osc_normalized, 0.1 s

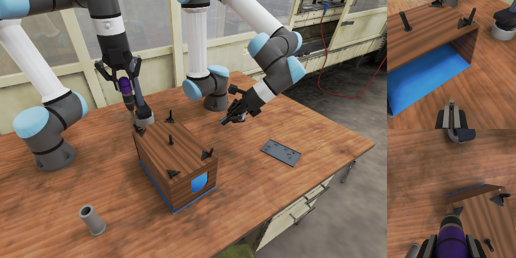R 254 -93 1115, 0 1 -100, 21 98 1, 34. L 404 213 949, -36 -61 -71, -86 52 -1, 2. Camera 861 -183 1394, -67 38 -64, 50 87 -2

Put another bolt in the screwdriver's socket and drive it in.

[0.000, 0.000, 0.000, 0.000, 0.000, 0.000, 0.44, -0.051, -0.089, 0.032, -0.093, 0.064, 0.005, 1.00]
